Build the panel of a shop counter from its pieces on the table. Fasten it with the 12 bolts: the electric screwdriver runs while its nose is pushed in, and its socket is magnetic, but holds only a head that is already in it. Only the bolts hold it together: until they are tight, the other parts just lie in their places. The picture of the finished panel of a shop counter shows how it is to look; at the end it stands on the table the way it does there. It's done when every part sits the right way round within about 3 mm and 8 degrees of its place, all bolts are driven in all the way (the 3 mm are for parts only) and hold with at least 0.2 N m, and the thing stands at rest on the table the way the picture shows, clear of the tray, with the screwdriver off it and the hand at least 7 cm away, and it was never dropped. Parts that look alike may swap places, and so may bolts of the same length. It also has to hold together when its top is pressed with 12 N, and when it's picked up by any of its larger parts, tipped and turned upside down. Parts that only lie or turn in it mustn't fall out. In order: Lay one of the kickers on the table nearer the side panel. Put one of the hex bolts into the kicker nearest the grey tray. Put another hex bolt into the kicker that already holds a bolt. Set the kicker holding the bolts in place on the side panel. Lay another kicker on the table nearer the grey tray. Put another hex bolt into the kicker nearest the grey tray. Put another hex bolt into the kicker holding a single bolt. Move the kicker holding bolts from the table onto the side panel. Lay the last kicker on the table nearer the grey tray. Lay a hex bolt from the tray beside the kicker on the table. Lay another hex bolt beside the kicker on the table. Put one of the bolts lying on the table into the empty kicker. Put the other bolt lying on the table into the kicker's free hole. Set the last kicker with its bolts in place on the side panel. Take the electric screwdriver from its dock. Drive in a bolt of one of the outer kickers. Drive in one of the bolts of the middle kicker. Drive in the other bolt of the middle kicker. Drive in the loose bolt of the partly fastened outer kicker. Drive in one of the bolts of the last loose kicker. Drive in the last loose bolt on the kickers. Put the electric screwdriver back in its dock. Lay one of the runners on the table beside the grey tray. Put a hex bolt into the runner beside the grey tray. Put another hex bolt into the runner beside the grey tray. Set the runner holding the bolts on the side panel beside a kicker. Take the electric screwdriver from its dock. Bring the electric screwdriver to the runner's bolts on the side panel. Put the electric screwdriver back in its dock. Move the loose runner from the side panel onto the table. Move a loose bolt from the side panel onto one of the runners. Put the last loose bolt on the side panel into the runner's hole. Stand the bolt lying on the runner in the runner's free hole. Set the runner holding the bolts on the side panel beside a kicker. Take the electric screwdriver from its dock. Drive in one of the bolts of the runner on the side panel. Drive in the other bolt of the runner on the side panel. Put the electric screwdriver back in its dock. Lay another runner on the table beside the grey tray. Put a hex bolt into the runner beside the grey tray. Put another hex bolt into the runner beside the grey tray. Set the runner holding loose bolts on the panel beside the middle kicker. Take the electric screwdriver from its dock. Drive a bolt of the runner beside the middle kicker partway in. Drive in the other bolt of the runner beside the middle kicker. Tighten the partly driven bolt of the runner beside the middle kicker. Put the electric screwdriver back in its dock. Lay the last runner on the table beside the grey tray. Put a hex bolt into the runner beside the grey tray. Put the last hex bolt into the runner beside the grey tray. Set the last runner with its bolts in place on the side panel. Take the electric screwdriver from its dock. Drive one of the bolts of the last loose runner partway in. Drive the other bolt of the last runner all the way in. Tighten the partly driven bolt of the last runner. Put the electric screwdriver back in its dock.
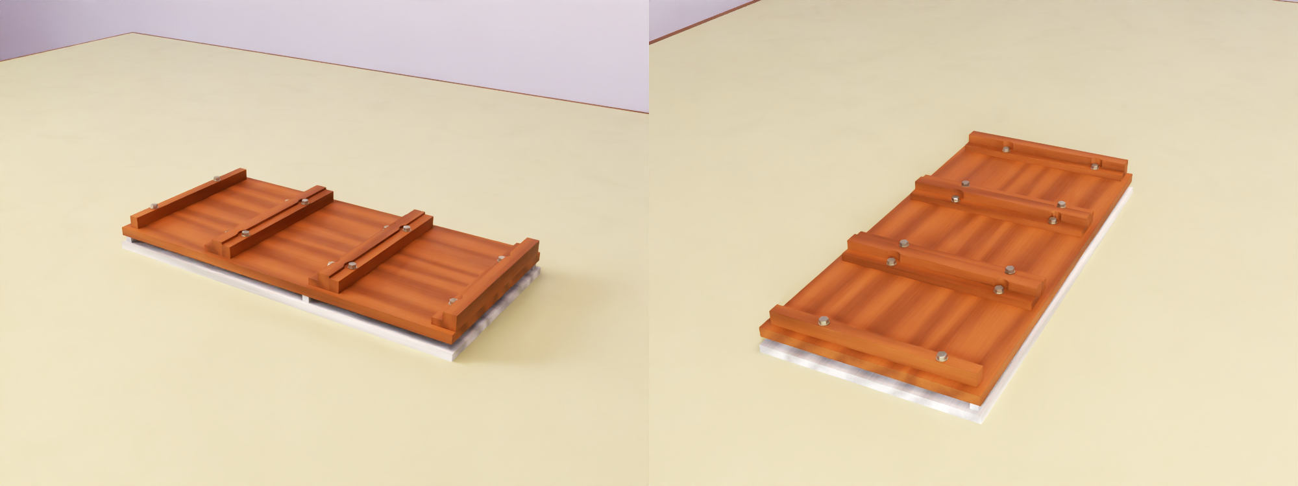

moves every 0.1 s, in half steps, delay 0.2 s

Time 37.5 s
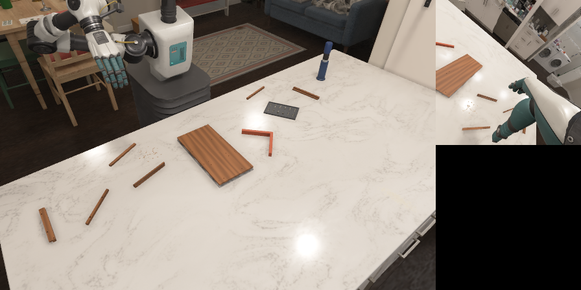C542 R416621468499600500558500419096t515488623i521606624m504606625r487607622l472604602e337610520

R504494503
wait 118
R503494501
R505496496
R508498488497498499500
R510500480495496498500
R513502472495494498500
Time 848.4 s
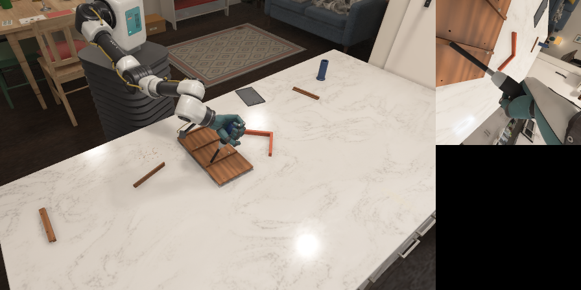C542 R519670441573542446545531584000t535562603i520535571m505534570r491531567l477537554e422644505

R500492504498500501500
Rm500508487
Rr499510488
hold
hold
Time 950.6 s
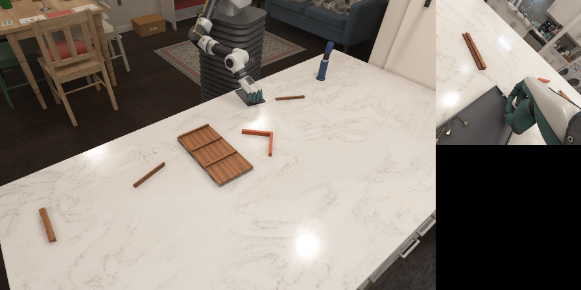C542 R540708556508599491568488427000t518540606i519552607m507544567r490542559l479541554e472660642

hold
Rl500499500
hold
hold
Rm500499501
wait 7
Rl501500501
Rt500500499i500501500m500500501r500499501
Rt500497500i499504501m500500502r500500502l500500502
Rt500495501i499506501m500501504
Rt500496501r500500502l500500502
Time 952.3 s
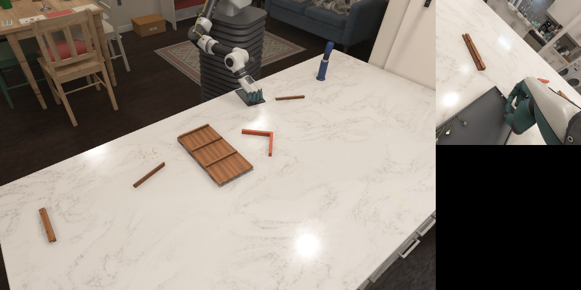C542 R540707556508599491568488427000t518539606i519554607m507543569r490541561l479540555e472660642

Rm500500502r500500502
Rm500500502l500500502
R501492502r500500502
R501486502m500500502l500500502
R500482500499494503500r500499502l500499501
R497480499500488504500
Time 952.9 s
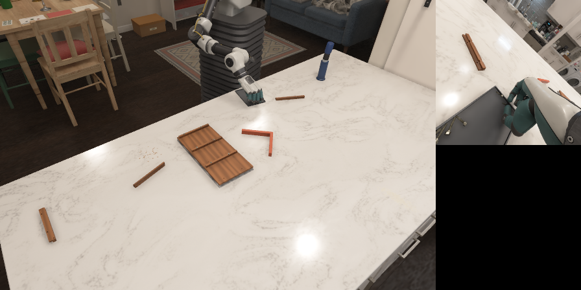C542 R540707555508599491568488427001t518535607i518559608m507544574r490541565l478540559e472659642

R495480494502478504500
R493482490504470505500
R492486488505466506500
R494486487503464507500
R494488487503462507500
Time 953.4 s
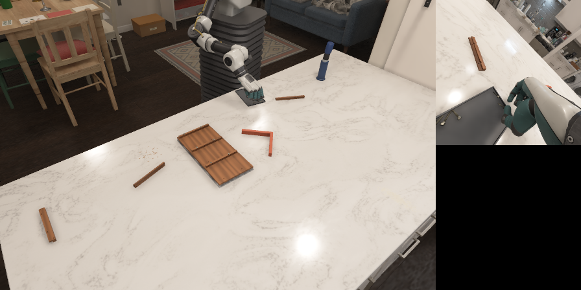C542 R539704553505600495581493442001t518535607i518559608m507544574r490540566l478539559e474655637

R494490487503460507500
R495490489503464505500
R497490493503468505500
R497490495502478504500
R499492498502486504500
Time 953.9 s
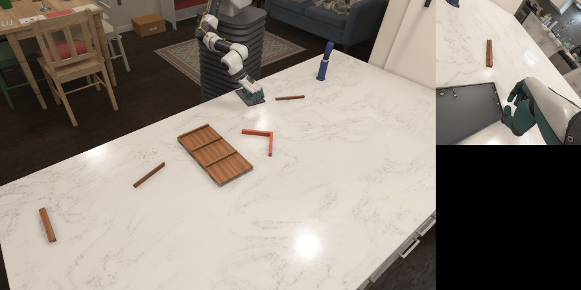C542 R537702550501600498594498466001t518535607i518559608m507544574r490540566l478539559e486651631

R498494501501492502500
hold
hold
hold
hold
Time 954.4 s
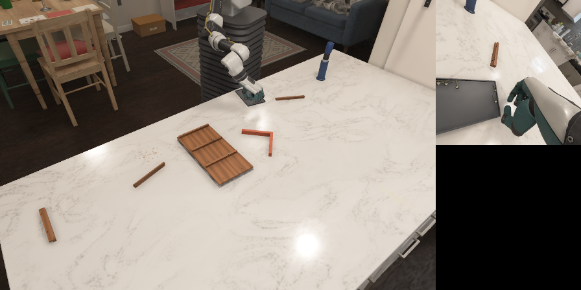C542 R537702549500600500597500476001t518535607i518559608m507544574r490540566l478539559e490650629

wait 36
R500496504500502500500t500490500i499509500
R500492504501506502500t498480503i497521502
R499490507502512504500t495477509i497523508
R501486511503520507500t496483508
R502484514506526508500
R505482515506532508500i500502501
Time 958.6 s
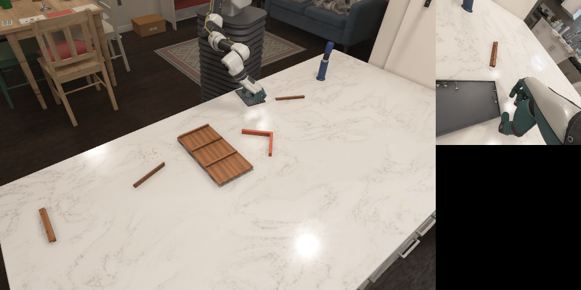C542 R537701550498600501595502470032t515515613i515581614m507544574r490540566l478539559e488651630

R505484520507538510500
R505488524507540510500t502500500
R505492529507540510500
R503494530506540508500
R501496530506540508500
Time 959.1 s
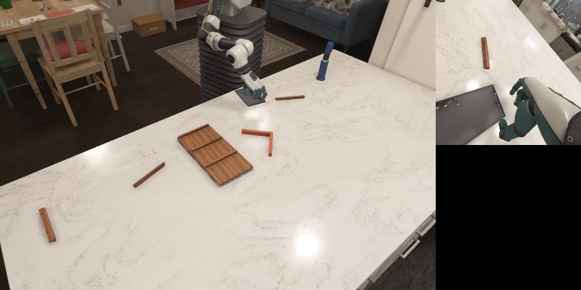C542 R538698555491599509580513441040t515509616i515584616m507544574r490540566l478539559e484655633

R497500528504538509500
R498506525504536509500
R499510522503528507500
R499512516502520504500
R498514510501510502500
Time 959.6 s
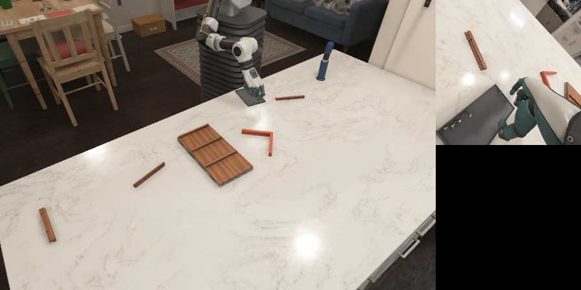C542 R538699561488598516557520421040t515509616i515584616m507544574r490540566l478539559e483659637

R497514508
R496512506
R496508506500500500500
R495506509
R494504511
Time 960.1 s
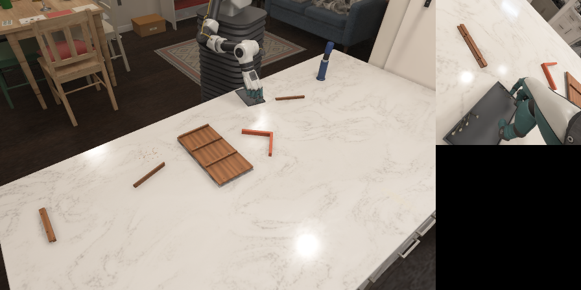C542 R537703562488598517554521418040t515509616i515584616m507544574r490540566l478539559e483661639

R492502512
R492498511
R493498510
R495496509
hold
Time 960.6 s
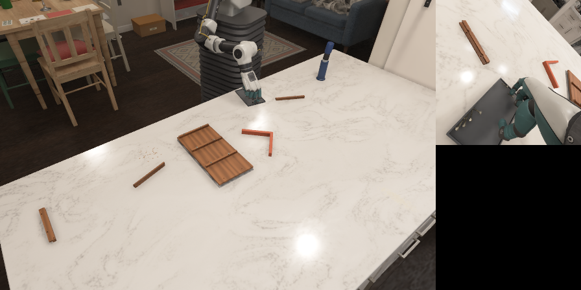C542 R536705564488598517553521418040t515509616i515584616m507544574r490540566l478539559e479661640

hold
hold
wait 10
R499494503
R501490502
R500484500
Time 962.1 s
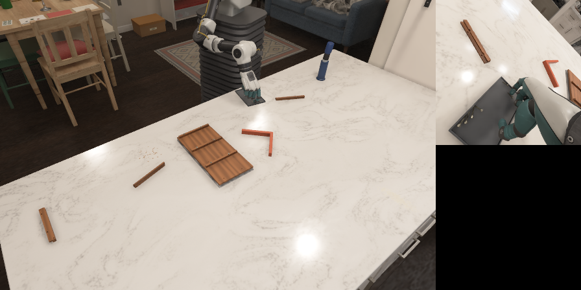C542 R535705565488598517554521418040t515509616i515584616m507544574r490540566l478539559e478660640

R500476500
R497472495497498499500t501510492i501488492
R497474488494494496500t501512491
R493484479489488492500t501510492i501490493
R488494470485482487500t501506497i501494498
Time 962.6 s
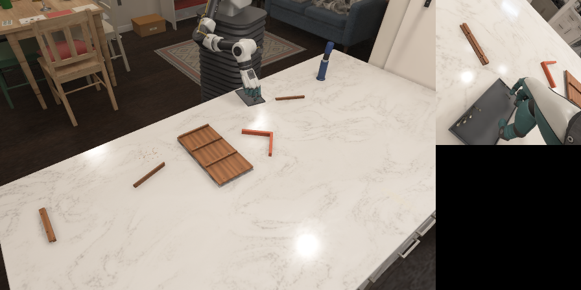C542 R535701564488598516554520418030t516515612i516577612m507544574r490540566l478539559e477658638

R484502466482482486500t502509499i502487499
R487504467483482488500t501508500
R488506475487486491500t501506500i501495500
R492504484489490492500t500506500i500496500
R494502492495494494500t500506500
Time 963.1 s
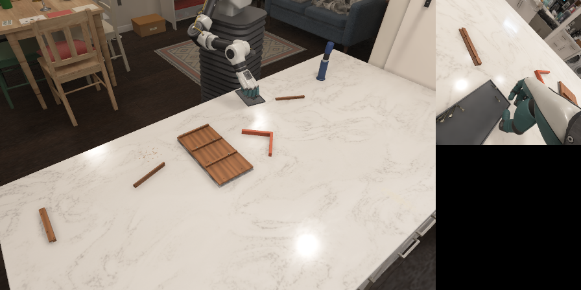C542 R533701555496600503567505426009t517529606i518561607m507544574r490540566l478539559e471654637

Rt500500498i501494498m500500499r500500499
Rt501508494i503487493m500500497r500500497l501501498
Rt502515491i504483489l501501497
Rt501513494i501489493m500500497r500500497
Rt499497503i497509505m500500502r500500502l500500502
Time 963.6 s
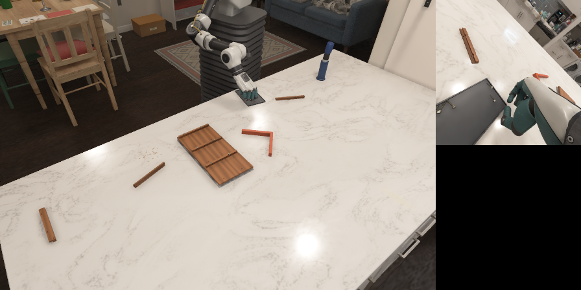C542 R532702553500600500569501428000t518538602i521550603m507544572r490540563l479540557e470653637

Rr500500502l500500502
Rt500496503
Rr500500502l500499501
hold
hold
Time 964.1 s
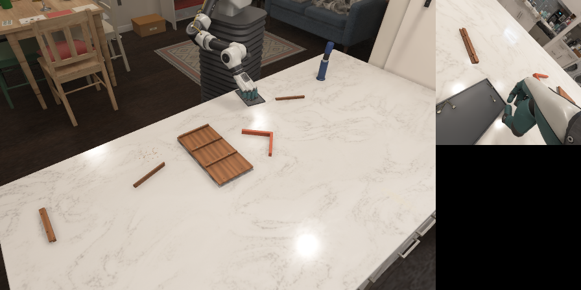C542 R532702553499600500569501428001t518536606i518558608m507544574r491540566l479539559e470653637

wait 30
R503496505497504499500
R508498507495512498500
R514504511494522496500
R518508516493530494500
R521512517491536495500
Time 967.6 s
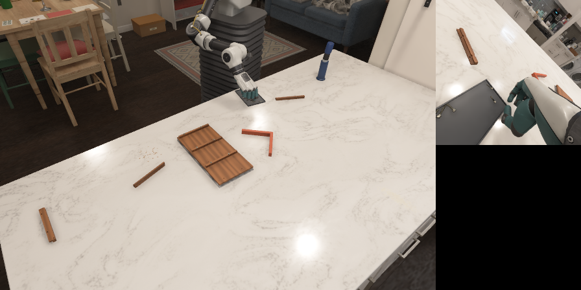C542 R533702554501600498564498423001t518535606i518559608m507544574r491540566l479539559e470655639

R522512519489538494500
R520516519490534493500
R514516516491526495500
R509514509495516498500
R505512506
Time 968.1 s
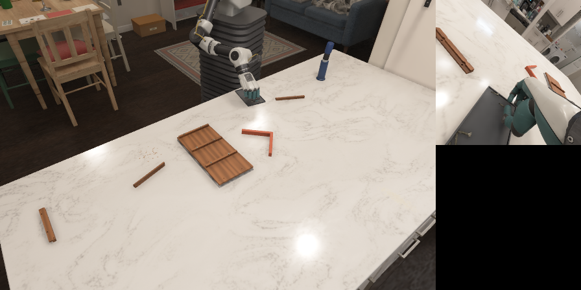C542 R538707557504599490540489409001t518535606i518559608m507544574r491540566l479539559e474665646

R504506503500502500500
R501504502
hold
R499498503
Rt500505500i501495500
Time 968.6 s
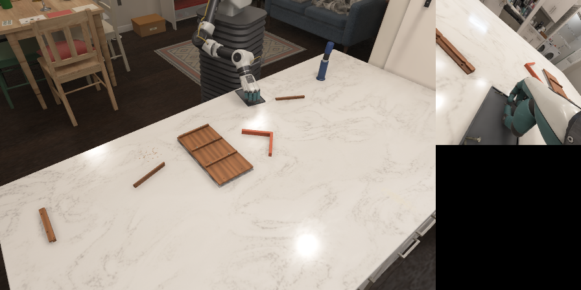C542 R539709558504599489536488408001t518536606i518558608m507544574r491540566l479539559e476667648

hold
hold
Rt500503501i500496500
hold
Rt500499499i500499499r500500499
Rt500501498i500498498m500500497r500500497l500501498
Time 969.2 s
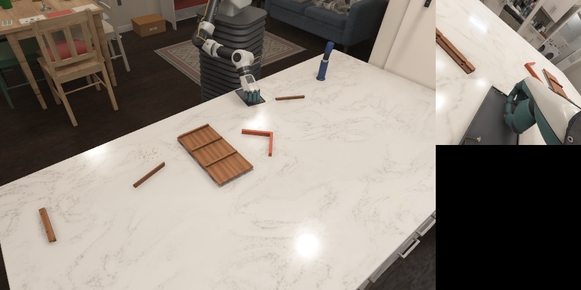C542 R539709558504599489536488408000t518540606i519553608m507544574r491540566l479539559e476667648

Rl501500497
Rt500503499i500497499m500500497r500500497l501500497
Rm500500497r500500497l500500498
Rm500500497l500501498
Rm500500497r499501497
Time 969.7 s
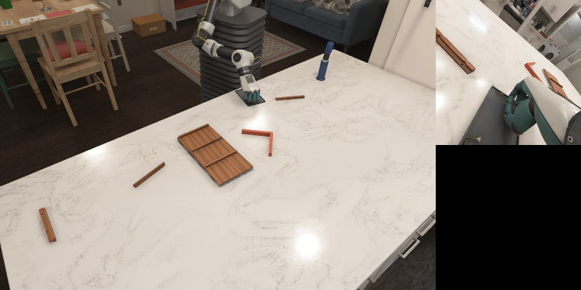C542 R539709558504599489536488408000t518540606i519553608m507544571r491540563l479539556e476667648

Rm500500497l500501498
hold
Rr500501499
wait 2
R499496503t500502499
R499494503t500501500i500498499m499500501
R499488503m499500502r500500501l500500501
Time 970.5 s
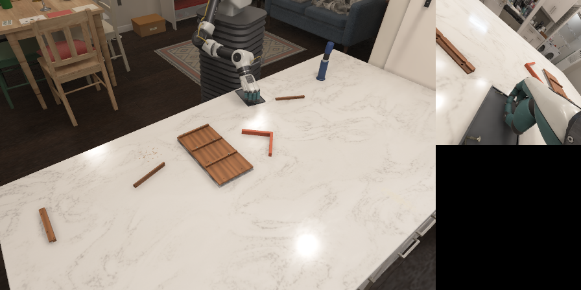C542 R539709558504599489536488408000t518540606i519553608m507544566r490542559l479540554e476667648

R499480503m500500503r500500502l500500502
R502474504498498501500i500499499
R511470504497492504500m500500502r500499502l501499502
R522472505494484507500m500500502r500499502
R536478505493476508500t500500499
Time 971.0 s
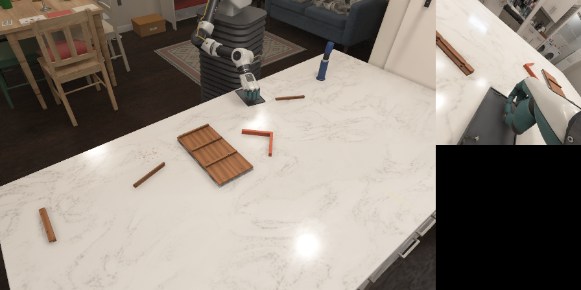C542 R539706558504599488537488408000t518540606i519553608m507544569r490541561l478540555e475666647

R545488508492470511500m500500502r500500501l500500501
R553490509492466511500
R556492511490464511500i500499500r500500501
R555492514490464511500
R555492514490464511500t500500501
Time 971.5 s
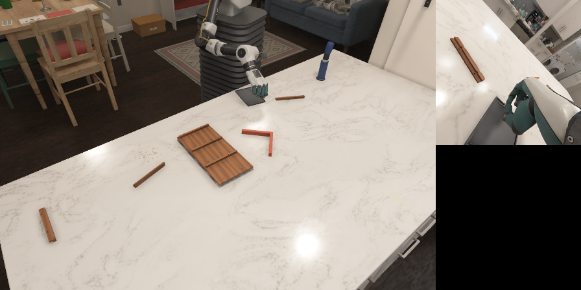C542 R550702559499598482561486422000t517540606i519553608m507544571r490541563l479539557e483669647

R554490512490466511500
R554490512490466511500
R552492511491464513500l500500501
R549492510491464513500
R551492509490464511500
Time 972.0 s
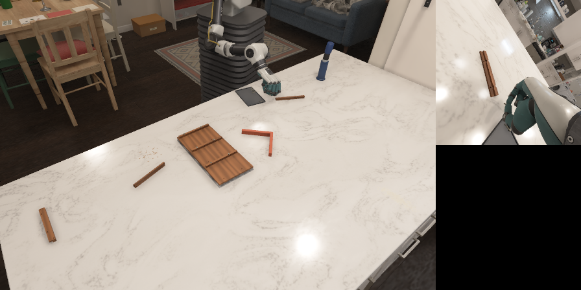C542 R562701561496596473580488442000t517539606i519553608m507544571r490541564l479539557e496672647

R552492511490466511500
R553490510490464511500
R553490510490464511500
R552490511490464511500
R552490513490464511500
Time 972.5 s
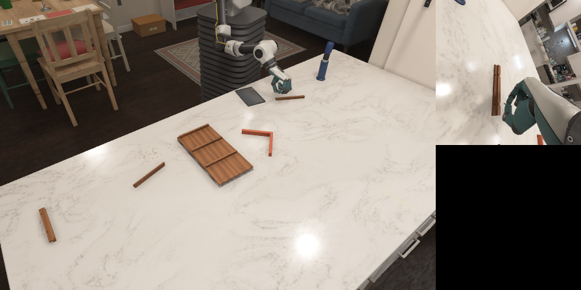C542 R575700563495593464595494470000t517539606i519553608m507544571r490541564l478539558e508671647

R552488513491464513500
R551490514490466511500
R545492512490470511500
R536496510493476508500
R527496505494482507500
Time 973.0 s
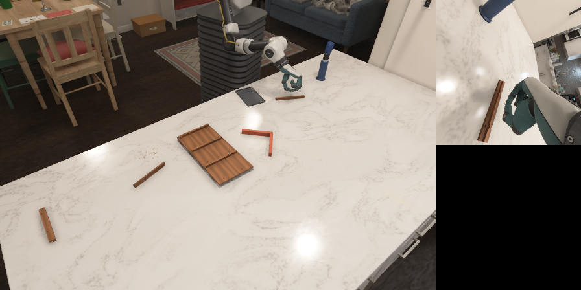C542 R588699565498589455600502500000t517539606i519553608m507544571r490541564l478539558e520669647

R515496504497490504500
hold
hold
hold
hold
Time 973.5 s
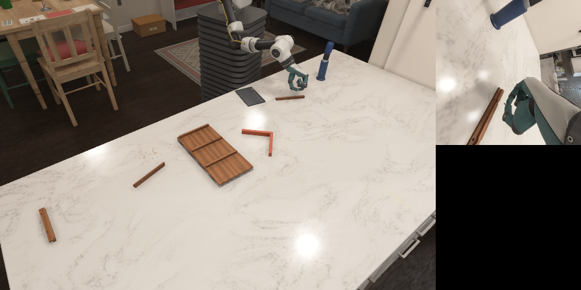C542 R593699565499588452599506510000t517539606i519553608m507544571r490541564l478539558e525667647

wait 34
R499496503496498500500
R499498503491498500500
R500502504484498499500
R501506506477498498500
R502510508470498496500
R502512510463496497500
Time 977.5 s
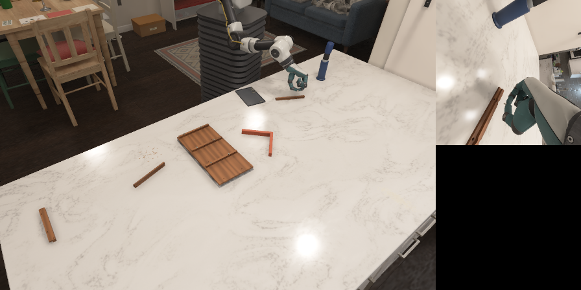C542 R593699565501583444599506511000t517539606i519553608m507544571r490541564l478539558e523670650

R503512512461496496500
R503512512458496495500
R502512510463496495500
R502512508465496496500
R501508506474496497500
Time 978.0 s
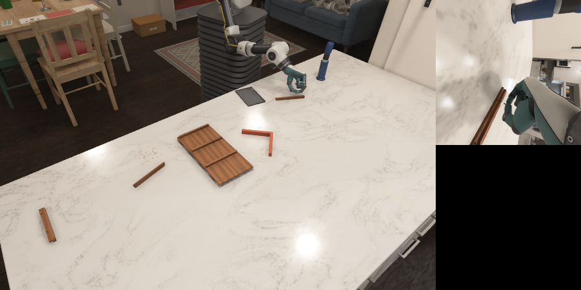C542 R594702566505563423599506512000t517539606i519553608m507544571r490541564l478539558e518679661

R501508506481498498500
hold
R502500504496500500500
R501496502
hold
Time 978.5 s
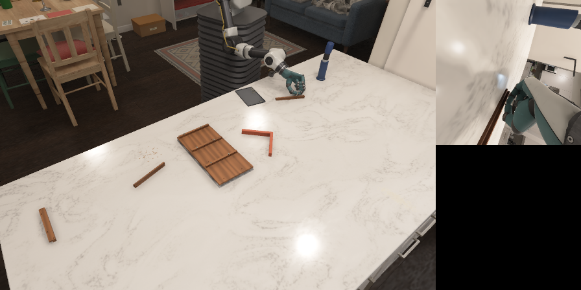C542 R594704567508550414599507513000t517539606i519553608m507544571r490541564l478539558e517681665

hold
hold
hold
hold
hold
hold
R499496503
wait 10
R500500504
R498502505
R498502505
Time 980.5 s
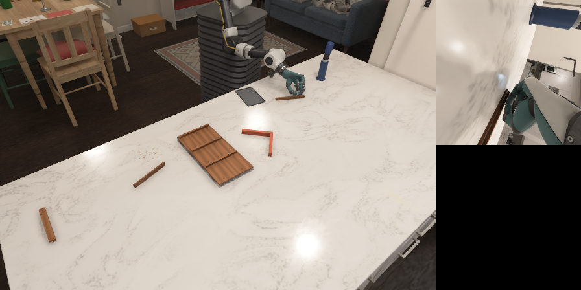C542 R594704567508549413599507513000t517539606i519553608m507544571r490541564l478539558e517681665

R497500504
hold
hold
R500498500
R501498497
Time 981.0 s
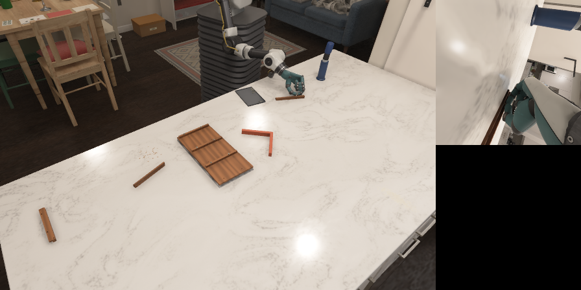C542 R594705567508549413599507513000t517539606i519553608m507544571r490541564l478539558e516682666

hold
hold
R498496505
hold
R497498504
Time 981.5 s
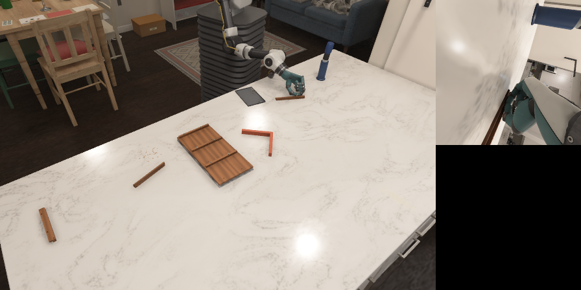C542 R594705567508549413599507513000t517539606i519553608m507544571r490541564l478539558e517681665

hold
hold
hold
hold
hold
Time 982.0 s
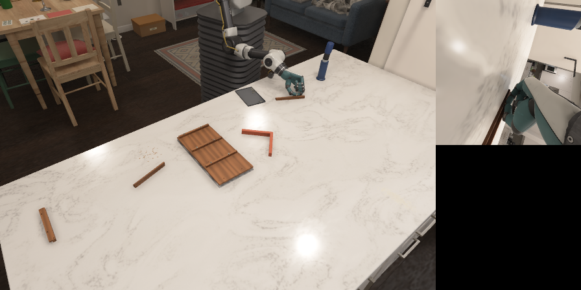C542 R593705567508549413599507513000t517539607i519553608m507544571r490541564l478539558e516682665

hold
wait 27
Rm500500501
Ri500500499r500500501
Rt500498500i500503500m500500502l501500501
Rt500496500i499506500r500500502
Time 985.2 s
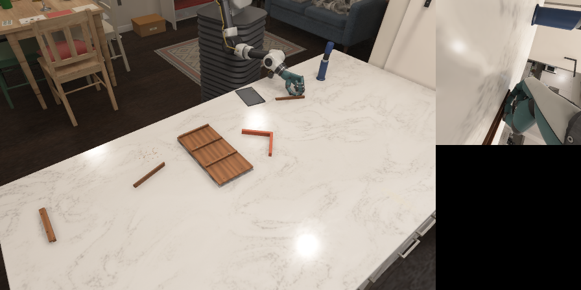C542 R593705567508549413599507513000t517539607i519553608m507543572r490541564l478539558e516682665

Rt500496500i499506500m500500502l500500501
Rt500497500
hold
R500494504
R501492506
R502486508
